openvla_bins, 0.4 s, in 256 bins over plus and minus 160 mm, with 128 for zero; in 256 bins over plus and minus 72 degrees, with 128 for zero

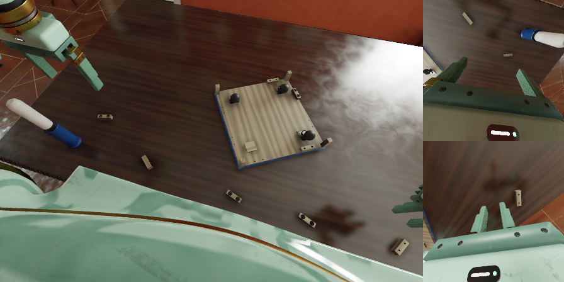R 469 180 439, 0 43 90, 59 72 -35, 28. L -307 -140 404, 0 44 90, -96 -26 13, 110. Base. Camera 1321, 0 -44 -90

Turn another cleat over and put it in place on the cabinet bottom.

146 178 129 128 128 128 64 128 128 128 128 128 128 255 128 128 128
